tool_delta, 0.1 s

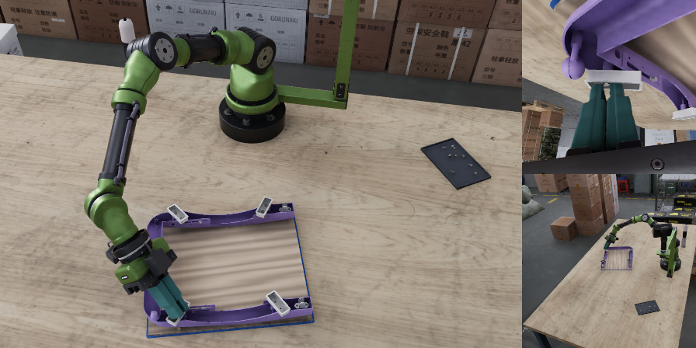R -149 893 543, 52 72 -45, 48 19 86, 6. Camera 961, 0 71 70, 100 0 0

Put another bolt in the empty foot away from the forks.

R500500500500500500515
